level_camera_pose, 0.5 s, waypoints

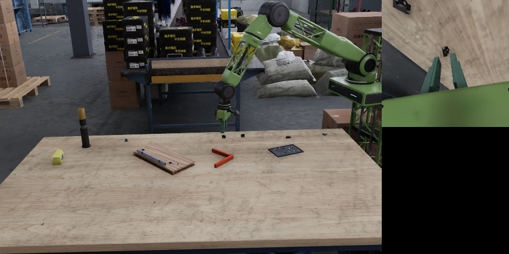R 151 813 1974, -4 100 -1, -38 -2 -93, 22. Base. Camera 845, -1 37 93, 100 3 0
R538703743496600499462498407022 B500500500

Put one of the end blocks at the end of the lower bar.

R538707743501600500455501411022
